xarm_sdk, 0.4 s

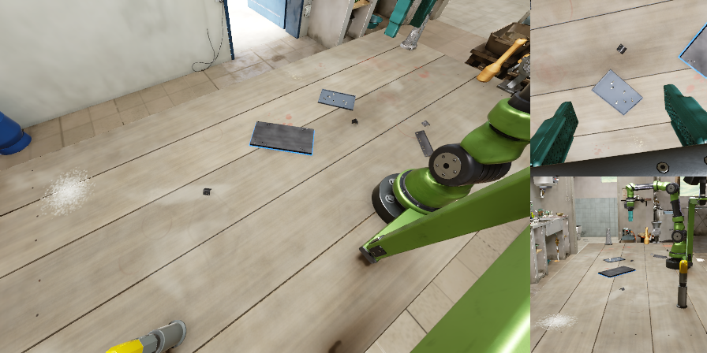R 331 -159 317, 0 0 -100, 0 100 0, 94. Camera 37 463 531, 43 -28 -85, -55 -84 0
arm.set_servo_cartesian([330.6, -159.1, 316.5, 179.9, 0.1, 180.0])
arm.set_gripper_position(850)

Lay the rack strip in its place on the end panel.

arm.set_servo_cartesian([325.7, -163.1, 310.5, 179.9, 0.1, 179.0])
